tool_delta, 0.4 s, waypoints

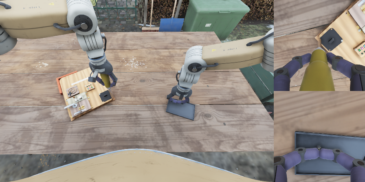R 222 580 295, 7 100 -2, 96 -7 -26, 0, tips 0 -8 129, 0 6 129. L -142 446 328, 1 100 -1, -98 1 18, 22, tips 0 19 145, 0 -20 146. Base. Head 0 57. Camera 595, 0 84 54, 100 0 0

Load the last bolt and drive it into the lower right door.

R500501491500500500501t500505497i500494497 L500500500500500500485t500468483i500544473 B500500500
